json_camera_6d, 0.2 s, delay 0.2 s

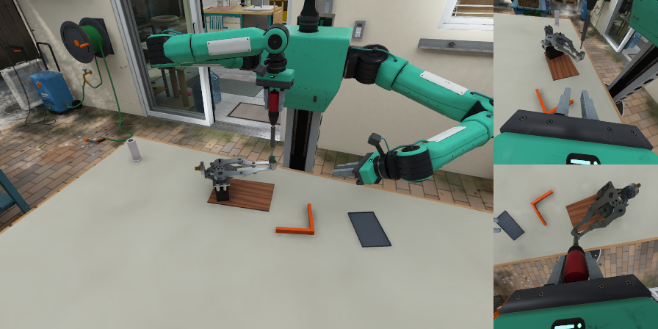R 91 -194 876, 3 80 60, -93 -20 31, 37. L 288 19 814, -62 9 78, 66 -47 58, 21. Base. Camera 1510, -3 -79 -61
{"right": {"position": [0.091, -0.194, 0.876], "rotation": [-0.373, 0.565, -0.736, -0.927, -0.205, 0.313], "gripper": 0.037}, "left": {"position": [0.288, 0.019, 0.814], "rotation": [-0.423, -0.876, -0.230, 0.661, -0.473, 0.583], "gripper": 0.021}, "base": [0.000, 0.000, 0.000]}

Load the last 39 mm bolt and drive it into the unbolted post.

{"right": {"position": [0.093, -0.197, 0.897], "rotation": [-0.374, 0.569, -0.733, -0.927, -0.206, 0.313], "gripper": 0.000}, "left": {"position": [0.372, 0.016, 0.785], "rotation": [-0.543, -0.838, -0.056, 0.664, -0.470, 0.582], "gripper": 0.021}, "base": [0.000, 0.000, 0.001]}
